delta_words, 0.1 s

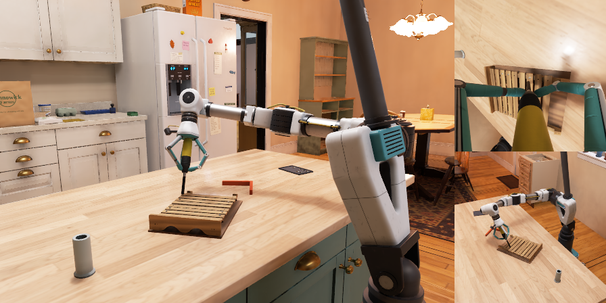R -159 339 1212, -8 91 -41, 66 36 66, 20, tips 0 -17 166, 12 8 166, -17 9 166. Base. Camera 446, 0 20 98, 100 1 0

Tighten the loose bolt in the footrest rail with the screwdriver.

R right 21 up 17 near 9 tipaway 5 ccw 8 tipleft 2 close 15t500519488i480490485m528481477
